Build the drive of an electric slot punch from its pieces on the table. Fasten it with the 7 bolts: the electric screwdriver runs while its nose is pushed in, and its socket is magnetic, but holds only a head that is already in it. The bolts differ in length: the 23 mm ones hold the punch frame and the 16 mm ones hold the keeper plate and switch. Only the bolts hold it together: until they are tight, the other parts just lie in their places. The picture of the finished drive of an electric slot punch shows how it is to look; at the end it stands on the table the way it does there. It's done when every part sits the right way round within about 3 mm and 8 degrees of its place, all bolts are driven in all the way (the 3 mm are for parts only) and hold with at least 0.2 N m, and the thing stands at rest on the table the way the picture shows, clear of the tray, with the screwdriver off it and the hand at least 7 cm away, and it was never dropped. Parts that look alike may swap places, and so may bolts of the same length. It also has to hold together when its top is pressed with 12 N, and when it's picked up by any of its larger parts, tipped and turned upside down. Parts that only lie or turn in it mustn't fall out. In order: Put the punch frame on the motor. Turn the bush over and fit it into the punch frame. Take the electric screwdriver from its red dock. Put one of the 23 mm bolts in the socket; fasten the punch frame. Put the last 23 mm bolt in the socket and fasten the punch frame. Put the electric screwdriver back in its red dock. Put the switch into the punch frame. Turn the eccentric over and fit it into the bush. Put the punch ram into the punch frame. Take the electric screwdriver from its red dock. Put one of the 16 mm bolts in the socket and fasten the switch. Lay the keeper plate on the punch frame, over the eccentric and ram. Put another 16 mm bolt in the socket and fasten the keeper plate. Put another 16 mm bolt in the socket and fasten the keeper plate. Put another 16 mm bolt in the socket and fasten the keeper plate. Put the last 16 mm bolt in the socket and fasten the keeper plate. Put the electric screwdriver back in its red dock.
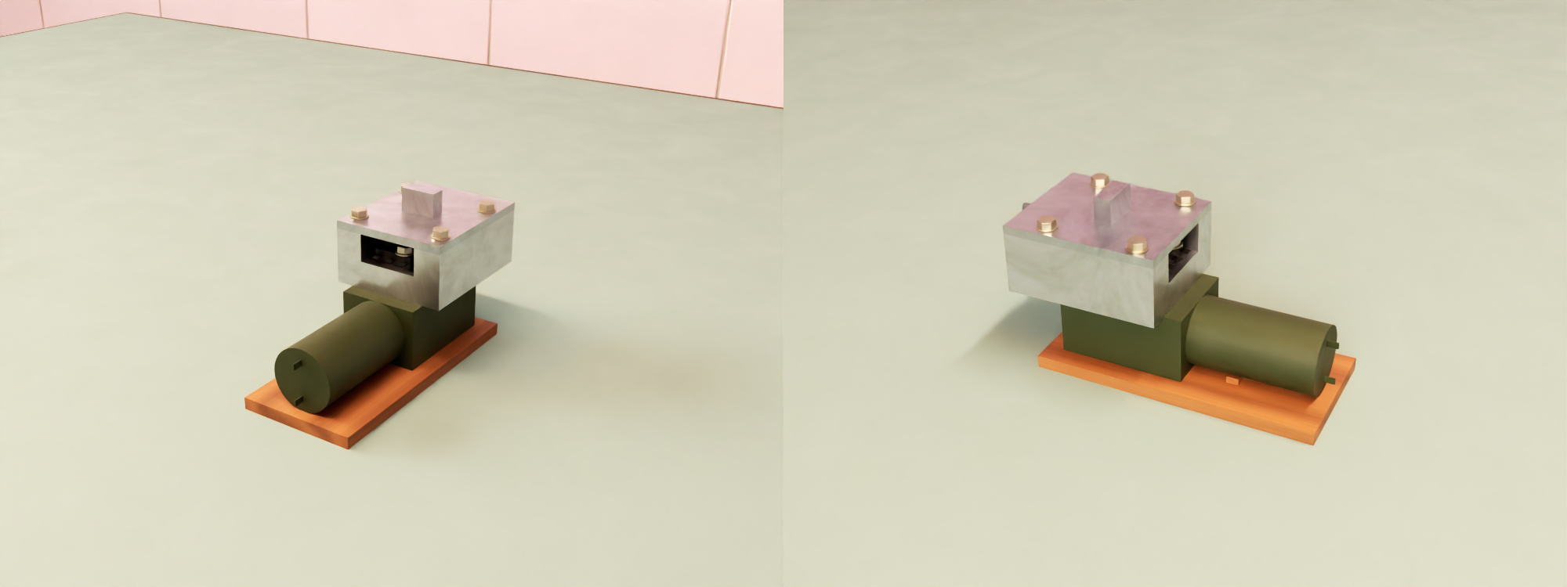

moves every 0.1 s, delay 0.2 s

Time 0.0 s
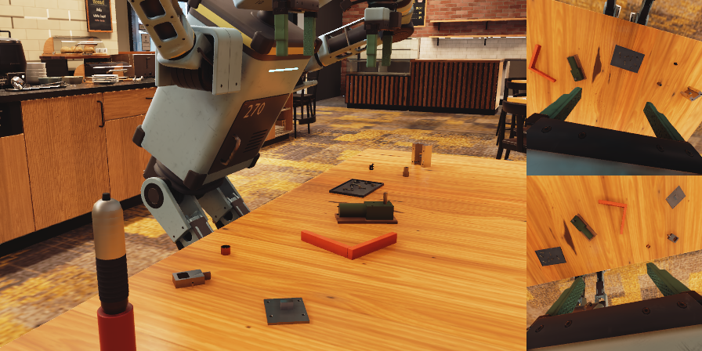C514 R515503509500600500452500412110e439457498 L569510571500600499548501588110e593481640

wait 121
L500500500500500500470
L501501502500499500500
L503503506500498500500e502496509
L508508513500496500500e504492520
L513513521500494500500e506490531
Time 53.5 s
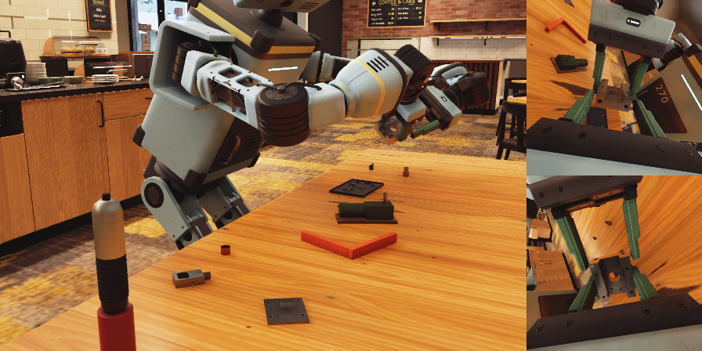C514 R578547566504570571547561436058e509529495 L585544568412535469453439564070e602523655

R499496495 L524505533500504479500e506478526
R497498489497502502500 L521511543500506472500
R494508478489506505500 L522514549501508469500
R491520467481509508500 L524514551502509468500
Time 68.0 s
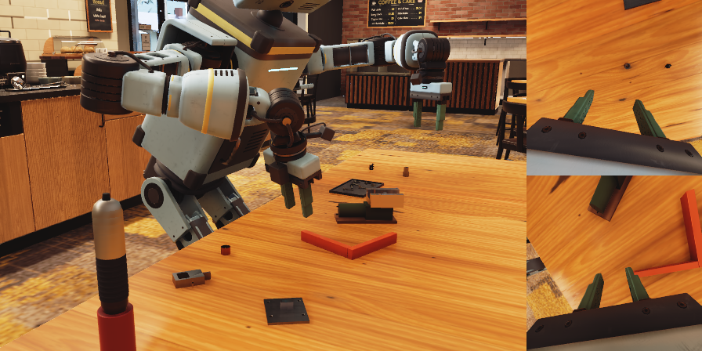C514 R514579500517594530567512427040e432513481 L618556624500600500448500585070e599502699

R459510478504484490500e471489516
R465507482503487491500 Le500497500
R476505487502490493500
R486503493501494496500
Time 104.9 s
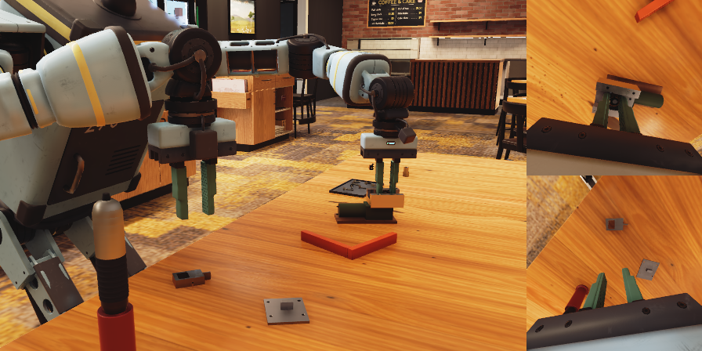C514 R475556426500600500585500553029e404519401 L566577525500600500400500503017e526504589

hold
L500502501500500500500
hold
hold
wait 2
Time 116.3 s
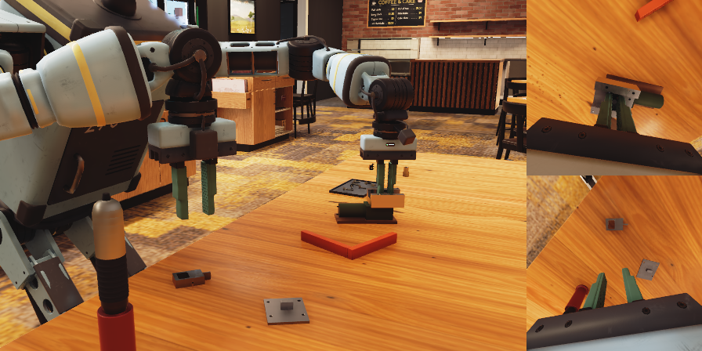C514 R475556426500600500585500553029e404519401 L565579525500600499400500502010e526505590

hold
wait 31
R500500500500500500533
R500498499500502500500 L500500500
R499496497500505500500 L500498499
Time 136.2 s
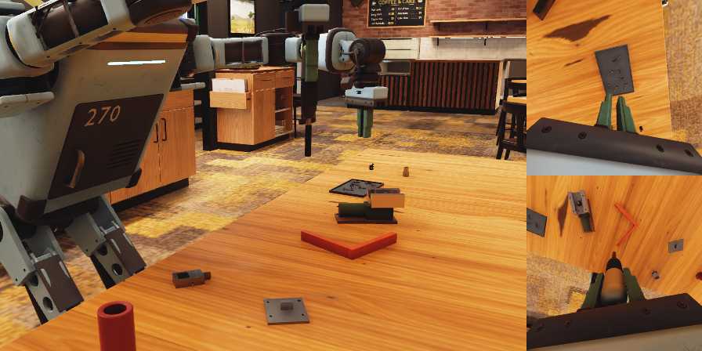C514 R521514499499600500508500400032e458477458 L566557592500600500447501585010e508500644

R500499500
hold
hold
B501502500
B502507500
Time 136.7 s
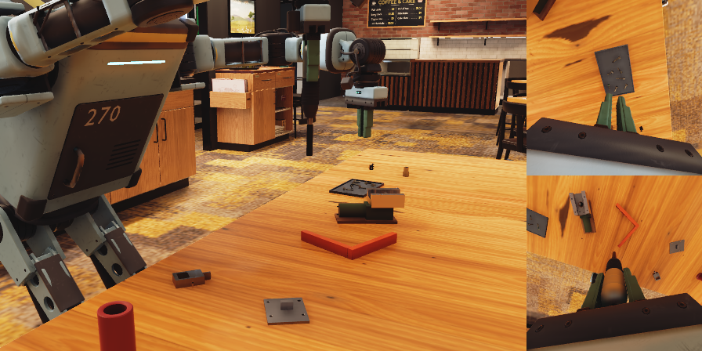C514 R521514499500600500508500400032e459477459 L566557591500600500447501585010e508500644

B504512500
B506516500
B507521500
B508525500
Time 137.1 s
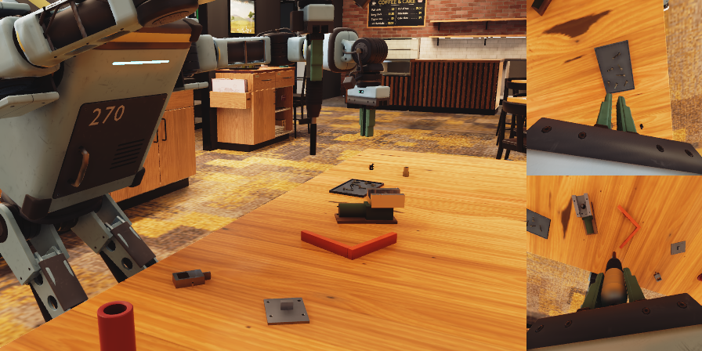C514 R525514503500600500508500400032e462477462 L569556595501600500447501585010e512500647

B509528500
B510531500
B511534500
B512535500
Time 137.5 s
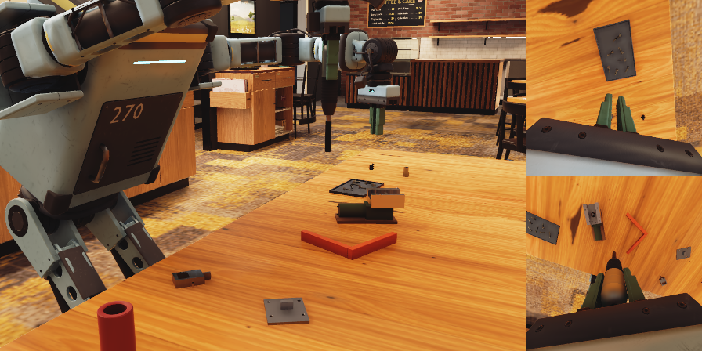C514 R534514512500600500508500400032e471477471 L578556604500600500447501585010e521500656

B512536500
B512536500
B512535500
B512534500
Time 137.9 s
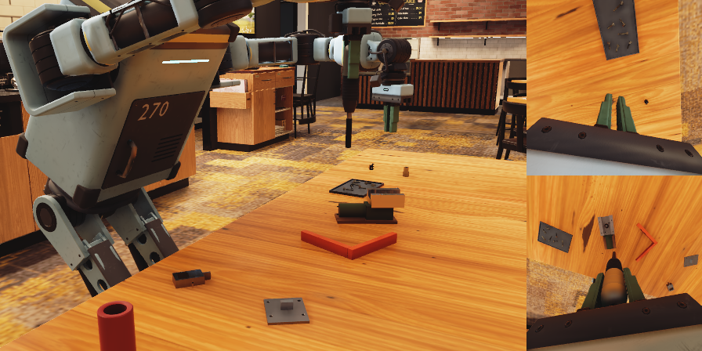C514 R547514523500600500508500400032e484477482 L591557615500600500447501585010e533500667

B511533500
B510530500
B509527500
B508523500
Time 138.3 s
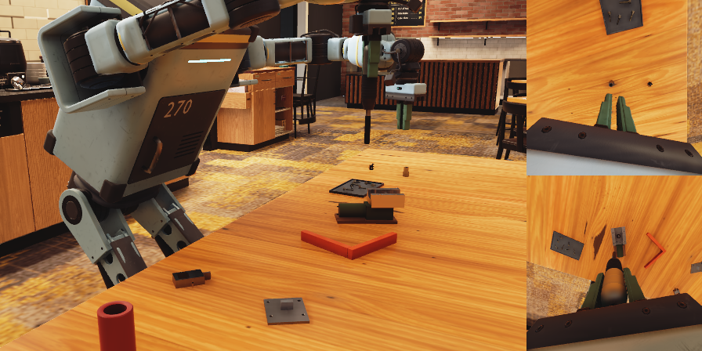C514 R557514532500600500508500400032e492477491 L601557625500600499447501585010e542500676

B506519500
B505515500
B503510500
B501505500
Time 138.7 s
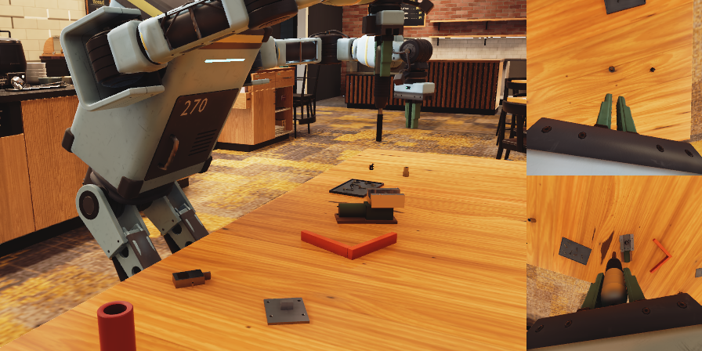C514 R565514540499600500508500400032e502477499 L609557632500600499447501585010e551500684

hold
hold
hold
hold
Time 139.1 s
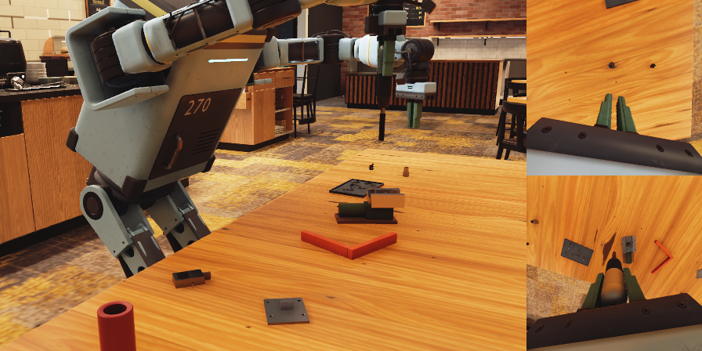C514 R565514541500600500508500400032e502477500 L609556633500600500447501585010e552500685

hold
hold
hold
hold
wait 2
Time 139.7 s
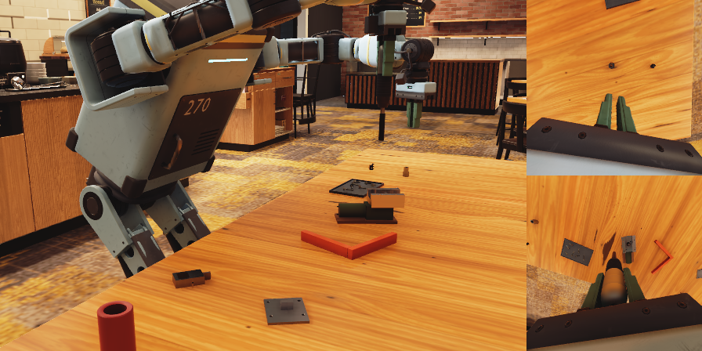C514 R565514541500600500508500400032e502477500 L610557633500600500447501585010e552500685

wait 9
L500500500500500500508
L498501498500501500500
L494502494500502500500
L487505487500505500500
L480509480500508500500
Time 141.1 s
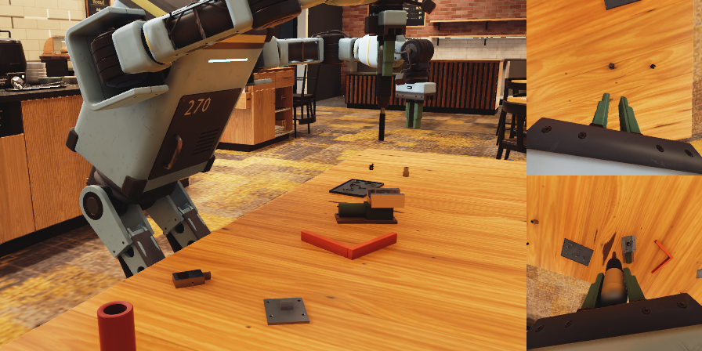C514 R565514541500600500508500400032e503477500 L608557632500600500448501586018e552500685

L473513473500511500500
L468515468500513500500
L466516465500514500500
L465516464500515500500e509501488
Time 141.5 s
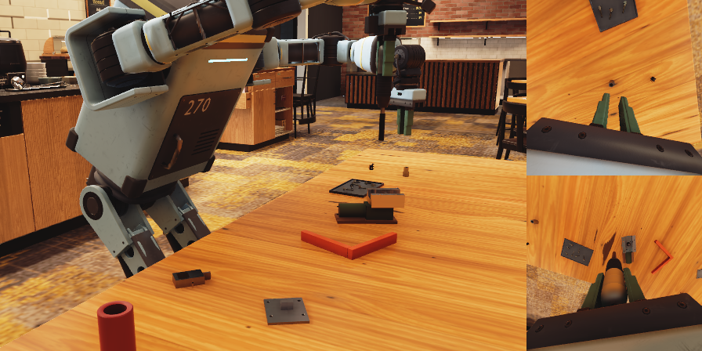C514 R565514541500600500508500400032e503477500 L597562621501600500463500593018e553501684

L465516464500515501500
L466515464499514501500
L465516465499514500500
L465516466500514500500
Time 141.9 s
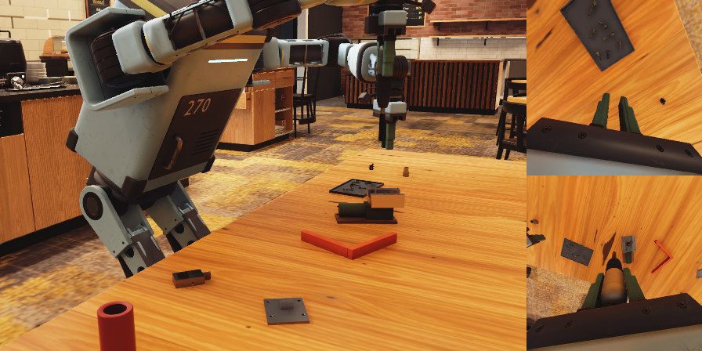C514 R565514541500600500508500400032e503477500 L581569605500600500484500599018e557503678

L465514467500514500500e514503473
L466512467500514500500
L470510470499512500500
L475509475499510501500
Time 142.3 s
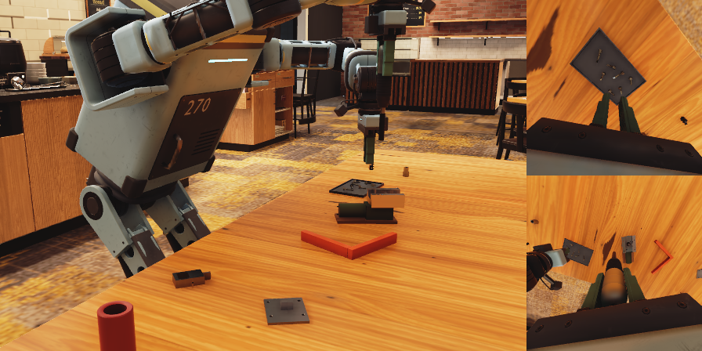C514 R565514541500600500508500400032e502477500 L566576590501600500506500600018e563505666

L483505482500507501500
L490503490500504500500
L496502496
hold
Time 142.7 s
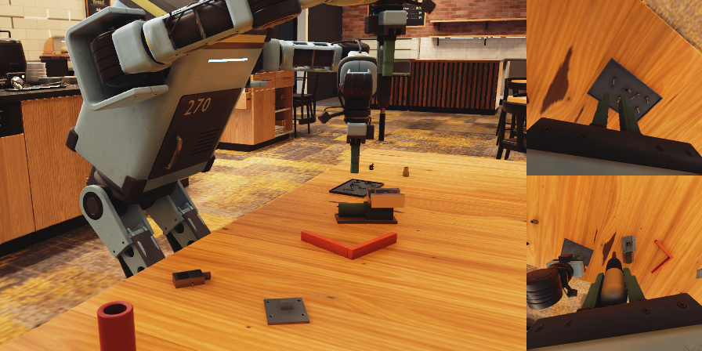C514 R565514541500600500508500400032e503477500 L558579582500600500517500599018e566507657

hold
hold
hold
L500500500
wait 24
L500500500500500500494
L499501500
L499503500
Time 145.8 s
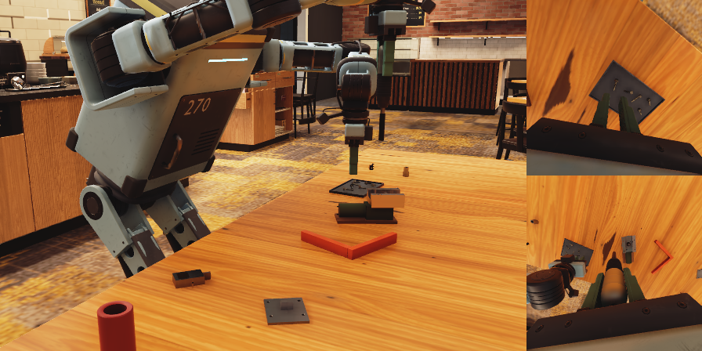C514 R565514541500600500508500400032e503477500 L557579582500600499517501599018e566507657

L498508500
L497514499500501500500
L497519499e501506496
L497521501
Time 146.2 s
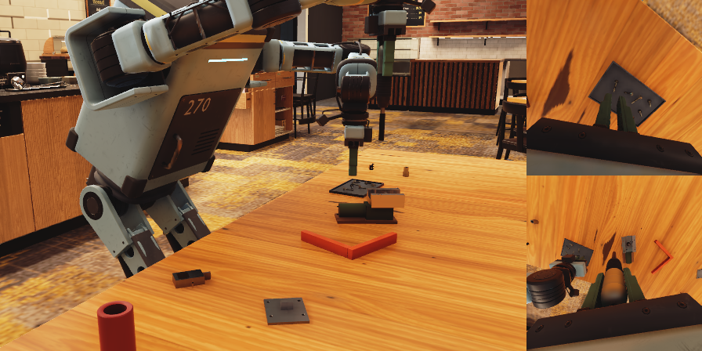C514 R565514541500600500508500400032e503477500 L557581582500600499517501598012e567509656

L497517501
L498513501
L499509501
L500504500
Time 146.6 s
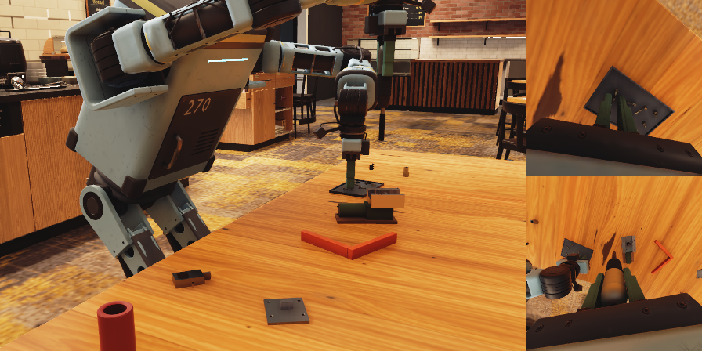C514 R565514541500600500508500400032e503477500 L556589582500600499518501598012e567512655

L501502500
L501502500500500500488
hold
hold
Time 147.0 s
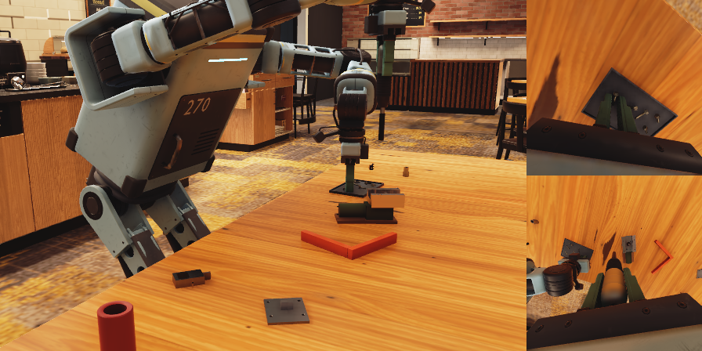C514 R565514541500600500508500400032e503477500 L555591582500600500518500598011e567512655

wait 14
L500501499
L500499499
L500493500
L500485501
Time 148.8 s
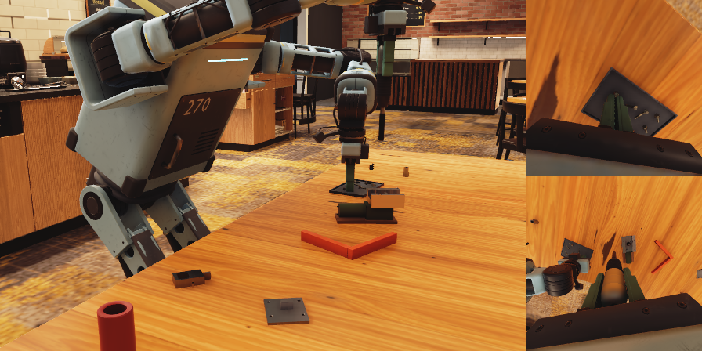C514 R565514541500600500508500400032e503477500 L556591582500600500518500598003e567512655

L501480497497497501500
L502480488491490505500
L503483479484483509500
L505485473479477513500
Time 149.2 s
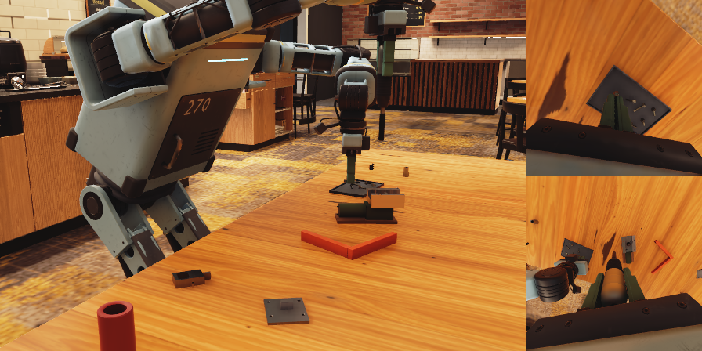C514 R565514541500600500508500400032e503477500 L556584581499600496514505599003e566510657

L506487471476475516500e492507521
L506488470476475519500
L506487470477475522500
L507485469478476525500
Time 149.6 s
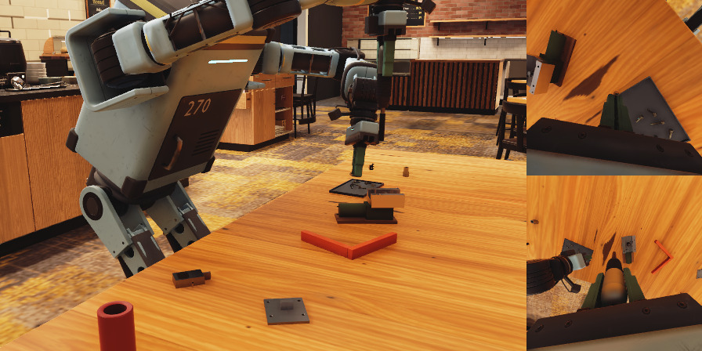C514 R565514541499600500508500400032e503477500 L558577567483589458471536588003e563513666

L507486469478478528500
L507486470479481530500
L507486472480483531500
L507486472481486533500
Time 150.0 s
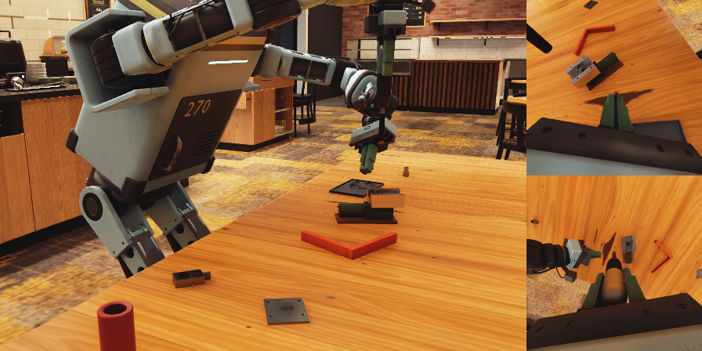C514 R565514541500600500508500400032e503477500 L561570554470560426429538559003e560522669

L507486473482489532500
L507487478484492529500
L505490484488495522500
L503494491493498514500
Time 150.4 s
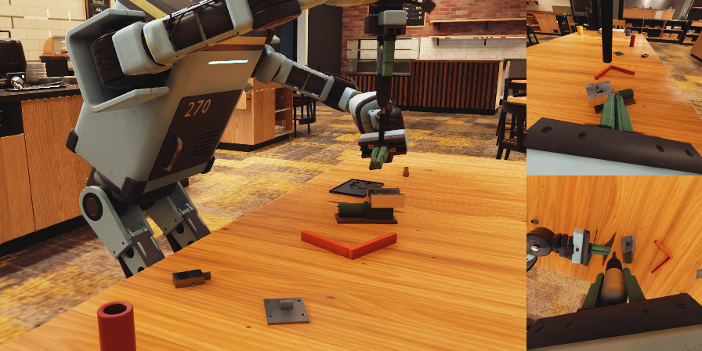C514 R565514541500600500508500400032e503477500 L565564543465523409408510538003e557538664

L501498496496499507500
L500499498
hold
L500500500
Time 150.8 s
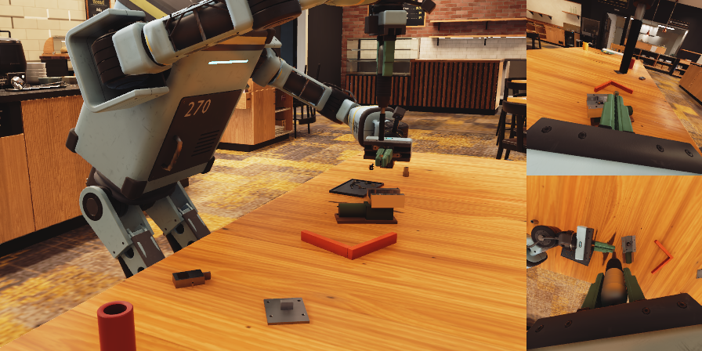C514 R565514541500600500508500400032e503477500 L565563540464511407407500536003e555543661

hold
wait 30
R500500500
R499502500
R499506499
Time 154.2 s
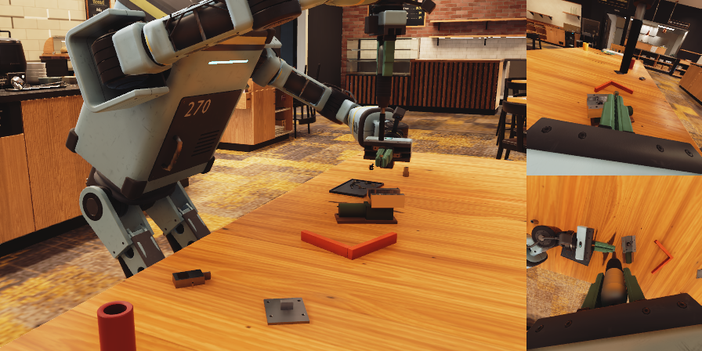C514 R565514541500600500508500400032e503477500 L565563540464511407407500536003e555543661

R500510499
R500514499
R500515499
R501510500500493500500
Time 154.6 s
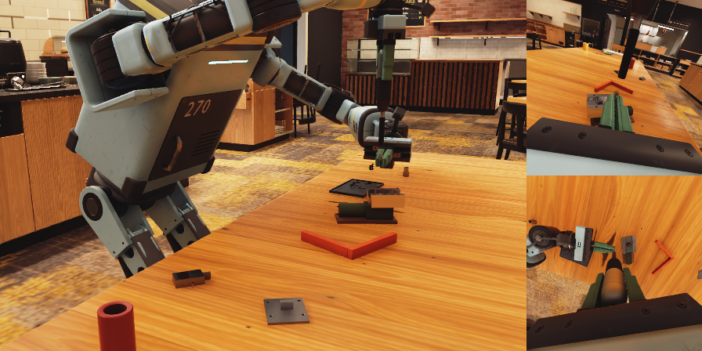C514 R565518541500600500508500400032e503480498 L565563540464512407407500536003e555543661

R500503501500483500500e500500500 L500499500
R499500502500476500500
R498499501500471500500
R499500499500468500500
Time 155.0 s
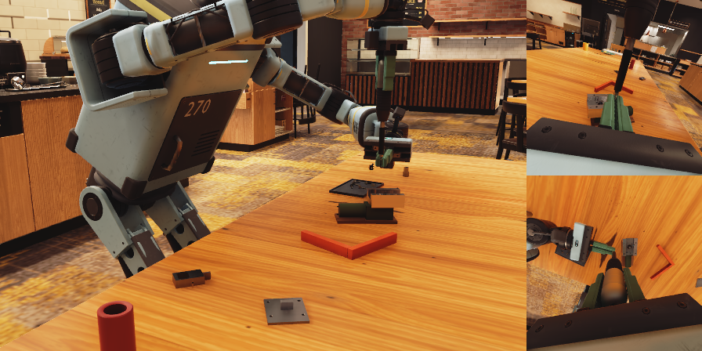C514 R565522541499600500520500402032e503481498 L566563540464512407407500536003e555543661

R500499498500467500500
R501499499500467500500e500500501
R502500501500468500500 Le500497499
R501499502500471500500
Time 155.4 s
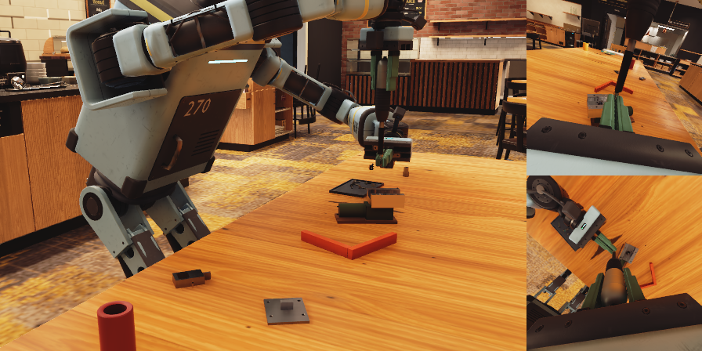C514 R565522540500600499563500422032e503483497 L566563540464512407407500536003e555543661

R500499502500475500500
R499502500
R499499499500502499500
R499499499500519499500
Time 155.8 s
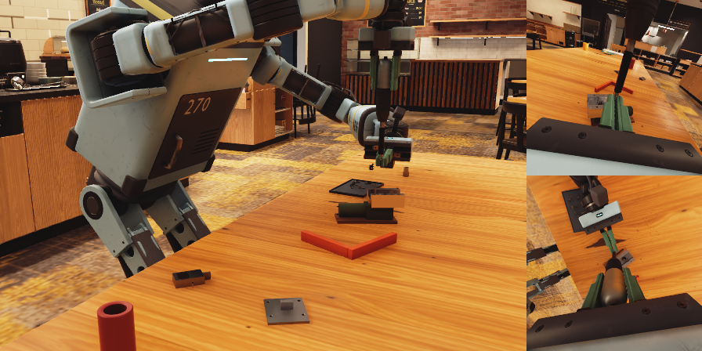C514 R565522541499600499591500459032e504483498 L566563540464512407407500536003e555542661

R500500500500534500500
R500500500500543501500
R500500500500547500500e499496500
R500500500500544500500
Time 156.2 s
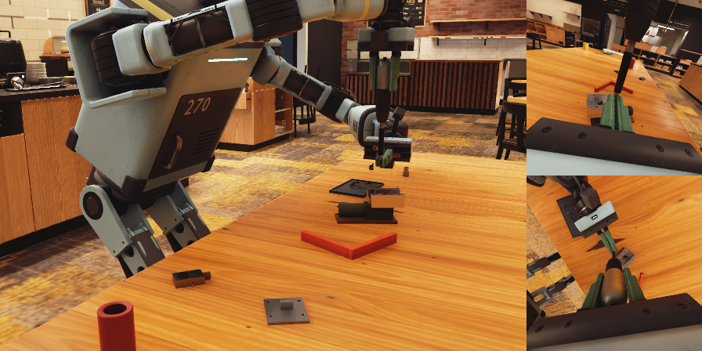C514 R565522541500600499576500435032e504483497 L565563540464512407407500536003e555542661

R500500500500537500500
R500501500500526500500
R500500500500515500500
R500500499500507500500
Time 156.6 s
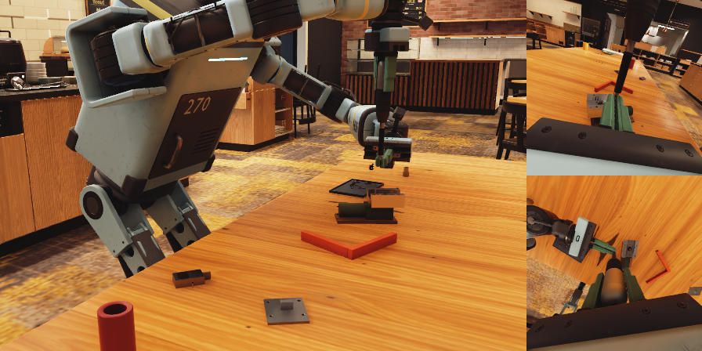C514 R565522541500600500522500402032e503482498 L565563540464512407407500536003e555542661

hold
hold
hold
hold
